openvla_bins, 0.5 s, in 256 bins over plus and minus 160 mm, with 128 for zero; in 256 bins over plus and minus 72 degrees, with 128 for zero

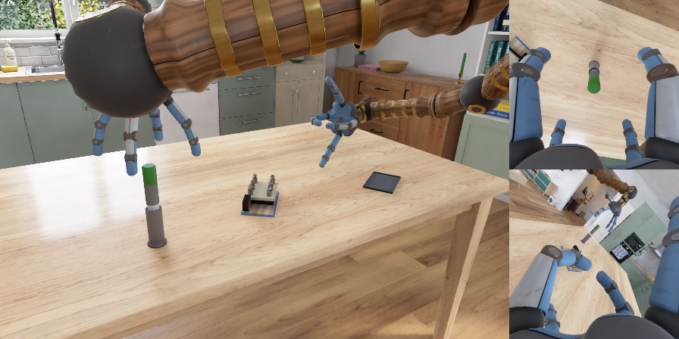R 226 -148 1238, -71 27 -65, -71 -27 65, 19, tips 0 -19 162, 146 0 157, 0 20 163, -146 0 158. L -242 -46 835, 0 93 38, 0 38 -93, 195, tips 0 110 179, 110 0 179, 0 -109 179, -110 0 179. Base. Camera 524, 0 -93 -38

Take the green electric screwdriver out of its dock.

128 128 128 128 128 128 26 128 128 128 128 128 128 128 128 128 128 128 128 128 157 142 128 128 128 215 128 115 128 111 128 128 128 146 128 145 128 128 128 128 128
